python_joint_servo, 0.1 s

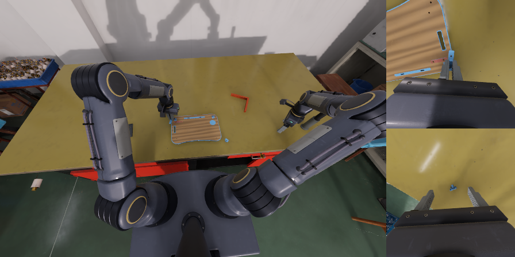R joints 52 37 10 78 -25 54 -78, 402 -579 61, 0 0 -100, 73 -69 0, 85. L joints -20 51 -9 88 -17 47 8, 514 88 65, -1 -1 -100, 30 95 -1, 7. Torso joints 481. Base. Camera 41 -8 718, 51 -4 -86, -9 -100 0
right.servo_j([0.909, 0.648, 0.177, 1.353, -0.443, 0.940, -1.365])
right.gripper.move(0.085)
left.servo_j([-0.345, 0.892, -0.157, 1.540, -0.293, 0.825, 0.146])
left.gripper.move(0.007)
torso.move(0.481)
base.move(0.000, 0.000, 0.000)

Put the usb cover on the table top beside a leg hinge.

right.servo_j([0.908, 0.647, 0.176, 1.354, -0.444, 0.939, -1.364])
left.servo_j([-0.317, 0.898, -0.086, 1.530, -0.367, 0.837, -0.079])
left.gripper.move(0.004)
